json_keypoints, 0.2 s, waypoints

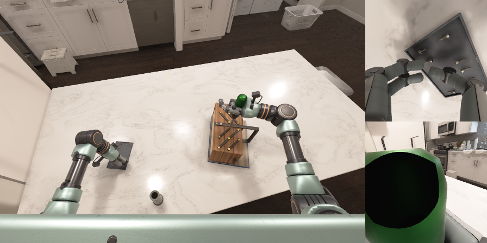R 548 -150 298, 33 94 -4, 94 -33 -2, 0, tips 0 6 137, 12 -31 60, -12 -31 61. L 405 298 21, 1 -23 -97, 68 72 -16, 7, tips 0 13 130, 12 -11 130, -12 -11 130. Base. Head 0 56. Camera 122 1 786, 56 0 -83, 0 -100 0
{"right": {"points": [507.9, -262.6, 302.7, 538.4, -146.2, 298.2, 557.2, -152.9, 297.7], "thumb": [0.0, 6.1, 136.7], "index": [11.5, -30.6, 59.6], "middle": [-11.5, -30.7, 61.3]}, "left": {"points": [403.8, 325.3, 137.7, 414.3, 307.5, 18.8, 396.1, 288.3, 23.1], "thumb": [0.0, 12.7, 129.7], "index": [11.5, -11.1, 130.3], "middle": [-11.5, -11.2, 130.3]}, "base": [0.0, 0.0, 0.000], "head": [0.001, 0.977]}

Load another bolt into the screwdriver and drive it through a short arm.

{"right": {"points": [507.7, -263.9, 296.4, 538.3, -147.5, 293.7, 557.2, -154.2, 293.3], "thumb": [0.0, 16.0, 131.4], "index": [10.5, 11.3, 20.7], "middle": [-10.5, 11.2, 20.5]}, "left": {"points": [404.3, 324.9, 137.7, 414.8, 307.1, 18.7, 396.5, 287.8, 23.0], "thumb": [0.0, 13.4, 129.4], "index": [11.5, -11.5, 130.4], "middle": [-11.5, -11.5, 130.4]}, "head": [0.001, 0.979]}
